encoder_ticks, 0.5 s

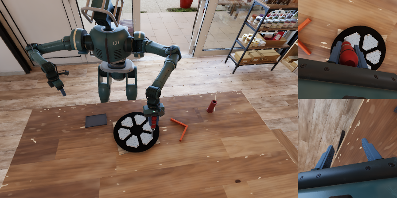R joints 50 77 -49 128 -95 96 -91, 339 -320 154, 0 1 -100, 66 75 0, 70. L joints 112 43 -122 76 -81 68 -137, 600 328 203, 25 6 -97, 24 -97 0, 30. Torso joints 360. Base. Camera 1100 282 983, -66 1 -75, -2 100 4
2617,2926,1489,3503,963,3142,1009,70,3324,2539,663,2909,1131,2820,490,30,360,0,0,2048

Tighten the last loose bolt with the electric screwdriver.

2617,2926,1490,3504,962,3142,1009,70,3326,2546,662,2921,1127,2816,495,0,360,0,0,2048
